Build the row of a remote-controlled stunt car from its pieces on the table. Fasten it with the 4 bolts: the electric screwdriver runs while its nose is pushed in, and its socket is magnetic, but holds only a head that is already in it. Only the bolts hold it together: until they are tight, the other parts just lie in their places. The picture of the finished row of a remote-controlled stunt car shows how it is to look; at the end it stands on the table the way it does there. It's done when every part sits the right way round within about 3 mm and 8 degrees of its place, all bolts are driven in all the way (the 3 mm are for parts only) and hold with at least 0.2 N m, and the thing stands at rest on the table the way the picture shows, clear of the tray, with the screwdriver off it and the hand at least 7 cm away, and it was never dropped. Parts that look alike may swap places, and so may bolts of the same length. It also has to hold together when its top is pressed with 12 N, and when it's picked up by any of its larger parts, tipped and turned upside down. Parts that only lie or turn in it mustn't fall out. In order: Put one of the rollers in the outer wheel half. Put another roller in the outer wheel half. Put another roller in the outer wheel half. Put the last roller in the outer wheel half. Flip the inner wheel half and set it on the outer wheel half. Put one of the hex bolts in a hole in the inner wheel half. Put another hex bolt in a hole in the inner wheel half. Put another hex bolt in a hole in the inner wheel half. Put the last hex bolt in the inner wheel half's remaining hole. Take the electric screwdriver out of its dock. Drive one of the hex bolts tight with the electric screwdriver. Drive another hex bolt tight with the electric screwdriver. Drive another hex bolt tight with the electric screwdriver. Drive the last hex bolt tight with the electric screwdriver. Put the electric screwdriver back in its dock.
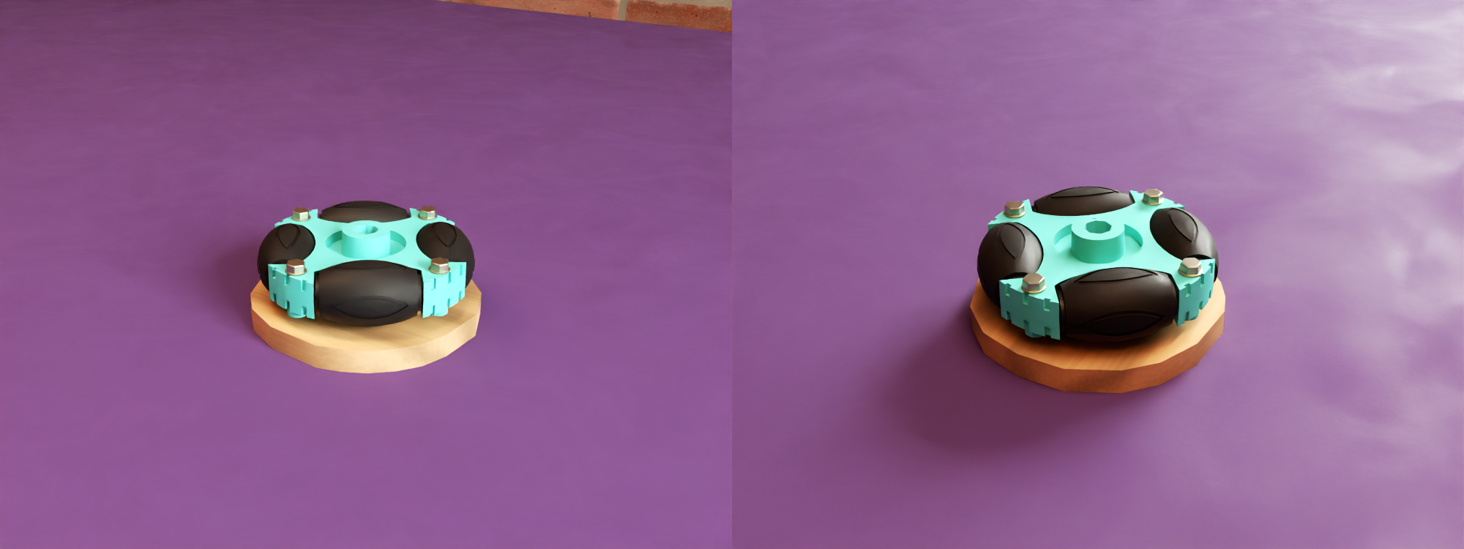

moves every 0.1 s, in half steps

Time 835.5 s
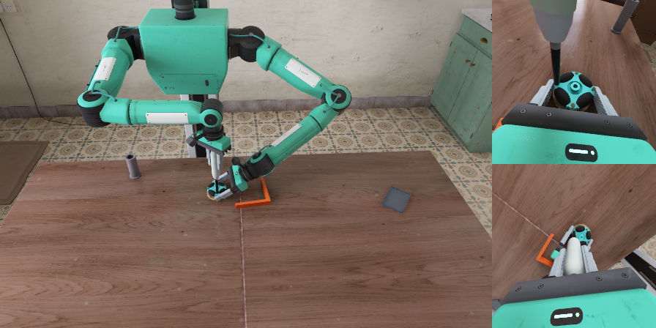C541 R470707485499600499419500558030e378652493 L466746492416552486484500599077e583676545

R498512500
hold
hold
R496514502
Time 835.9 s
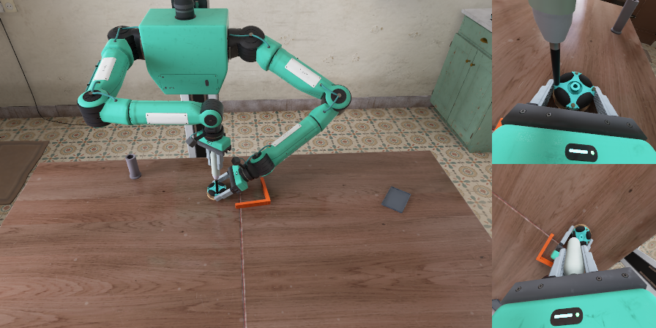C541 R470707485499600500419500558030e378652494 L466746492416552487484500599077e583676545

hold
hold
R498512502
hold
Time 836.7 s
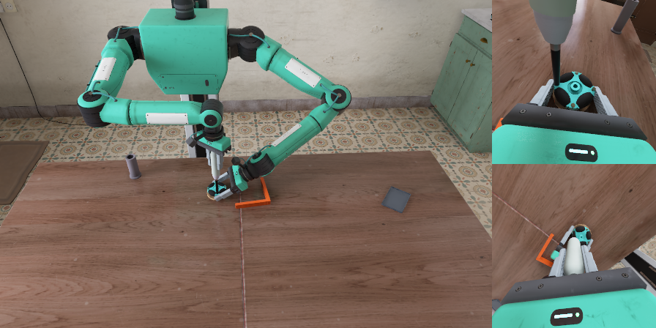C541 R470707485499600500419500558030e378652494 L466746492416552487484500599077e583676545

hold
hold
hold
hold
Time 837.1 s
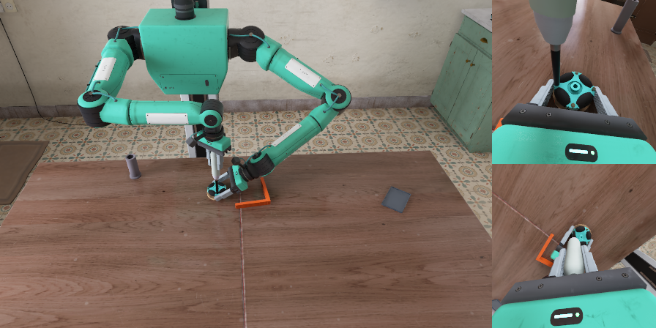C541 R470707485499600500419500558030e378652494 L466746492416552487484500599077e583676545

hold
R498512500
hold
hold
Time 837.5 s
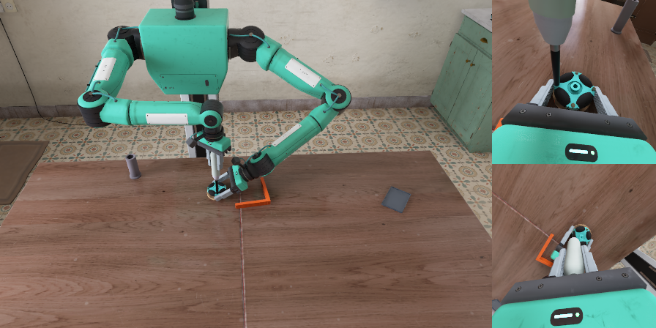C541 R470707485499600500419500558030e378652494 L466746492416552487484500599077e583676545

R498512502
hold
hold
hold
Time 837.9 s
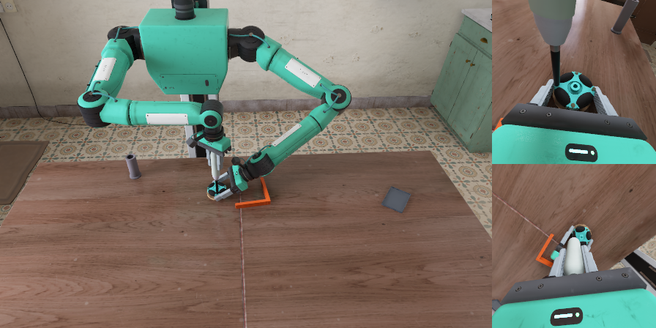C541 R470707485499600500419500558030e378652494 L466746492416552487484500599077e583676545

hold
hold
hold
hold
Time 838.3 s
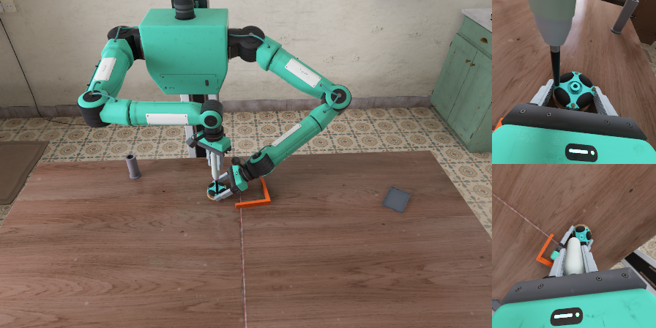C541 R470708485499600500419500558030e378652494 L466746492416552487484500599077e583676545

hold
hold
hold
hold
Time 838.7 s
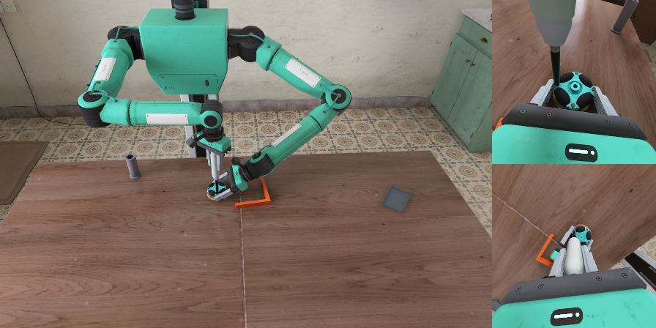C541 R470708485499600500419500558030e378652494 L466746492416552487484500599077e583676545

hold
hold
R498508502
R498500502
R498492502
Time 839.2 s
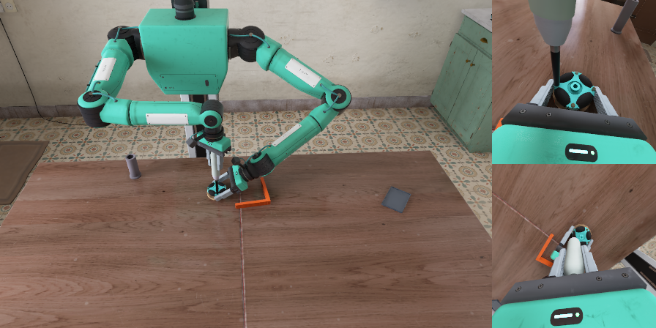C541 R470707485499600500419500558030e378652494 L466746492416552487484500599077e583676545

R498486502
R496482504
R497472506
R496466519
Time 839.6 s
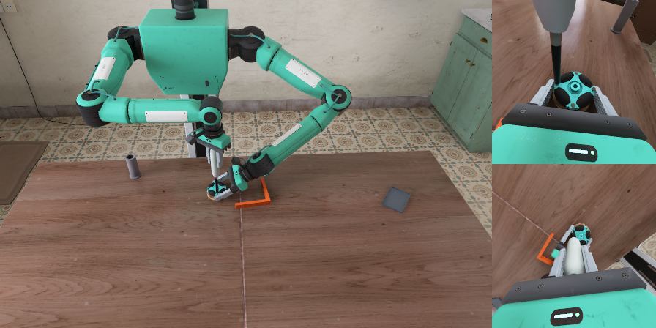C541 R470704485500600500419500558030e378650493 L466746492416552486484500599077e583676545

R494470539
R492474557
R489484566e494506501
R488496560
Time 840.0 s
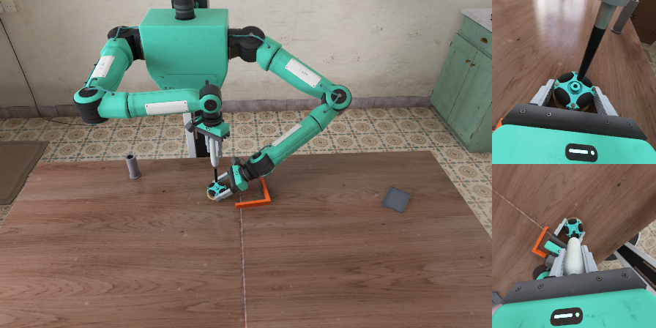C541 R469699495500600499419500558030e376649493 L466746492416552486484500599077e583676545

R492508541
R496512523
R499508510
R498500504
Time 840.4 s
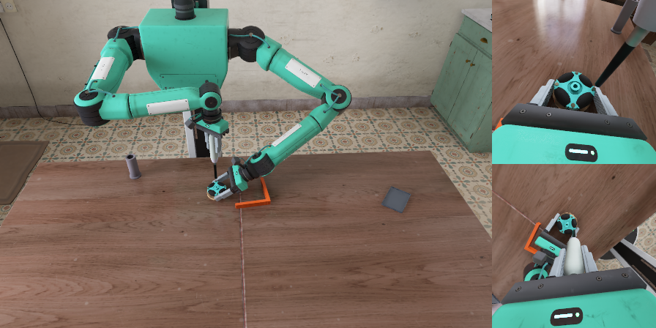C541 R468701501500600500419500558030e376651493 L466746492416552486484500599077e583676545

hold
hold
hold
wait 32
R496500500
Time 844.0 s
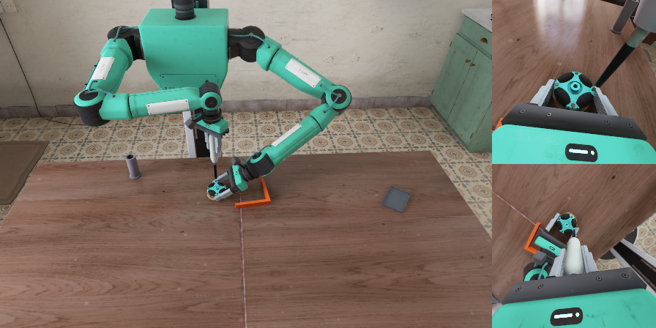C541 R468701501500600500419500558030e376651493 L466746492416552486484500599077e583676545

R496504498
R496506498
R496506500
R498506502
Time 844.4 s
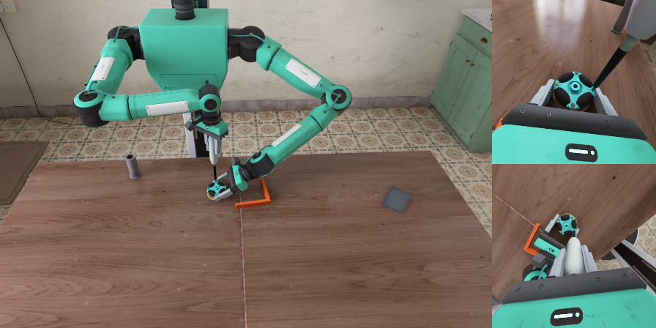C541 R468703501500600500419500558030e375651493 L466746492416552486484500599077e583676545

R498506502
R498506502
R498504502
R498504502
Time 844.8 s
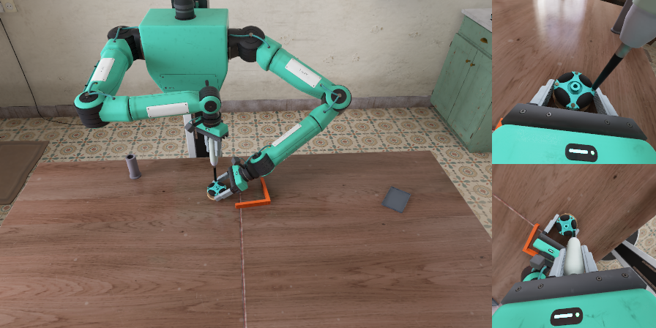C541 R468705501500600500419500558030e375652494 L466746492416552486484500599077e583676545

R498504500
R498506500
R498508502
R498510502
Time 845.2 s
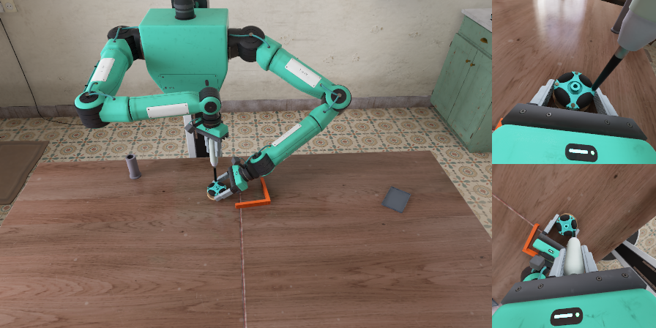C541 R468705501500600500419500558030e375653494 L466746492416552486484500599077e583676545

R498512500
R498512500
R498512500
R498512502
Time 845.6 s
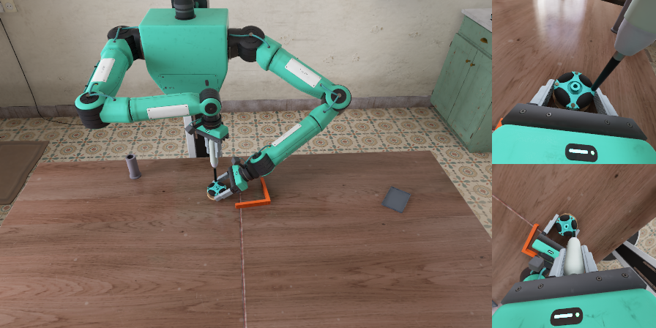C541 R468706501500600500419500558030e376653494 L466746492416552486484500599077e583676545

hold
hold
hold
hold
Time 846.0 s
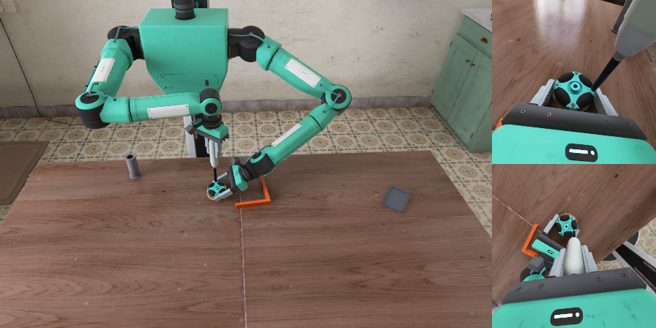C541 R468706501499600499419500558030e376653494 L466746492416552486484500599077e583676545

hold
hold
hold
hold
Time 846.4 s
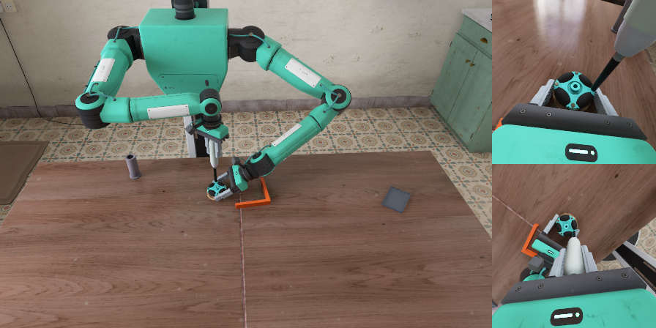C541 R468707501499600500419500558030e376653494 L466746492416552486484500599077e583676545

R498510500
hold
R496510500
hold
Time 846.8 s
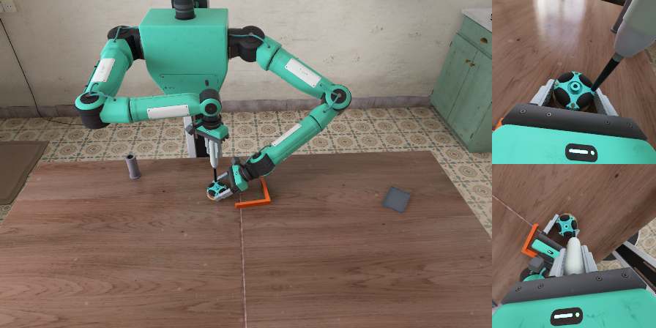C541 R468707501500600500419500558030e376653494 L466746492416552486484500599077e583676545

hold
R498510502
hold
hold
